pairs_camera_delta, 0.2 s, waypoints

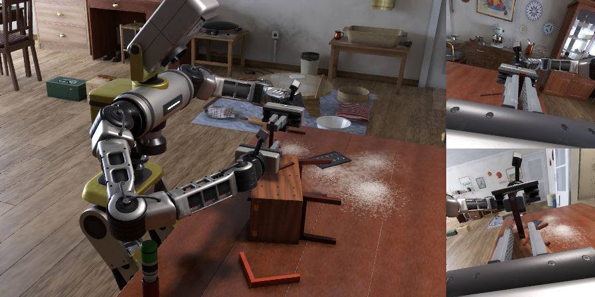R 126 -11 1417, 38 -38 85, 93 17 -34, 26. L 136 -61 1417, -38 38 -84, -93 -18 34, 9. Base. Camera 885, 2 -91 -41

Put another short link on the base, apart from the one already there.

R: position x=+1 y=-1 z=+2 rotation rx=+0.0 ry=+0.1 rz=+0.0 | L: position x=+0 y=+0 z=+0 grip=-9 | base forward=+0 left=+0 turn_left=+0.0
